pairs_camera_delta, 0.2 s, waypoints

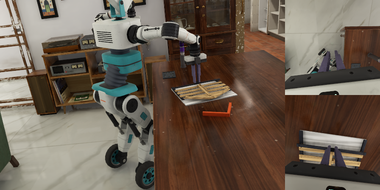R 346 -93 1758, 13 92 37, 97 -19 13, 17. L -65 -475 2266, 12 92 37, 99 -16 5, 20. Base. Camera 663, -13 -92 -37

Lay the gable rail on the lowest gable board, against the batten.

R: position x=+1 y=+4 z=+1 rotation rx=+0.0 ry=+0.0 rz=+0.0 grip=-16 | L: position x=+0 y=+0 z=+0 | base forward=+0 left=+0 turn_left=+0.0
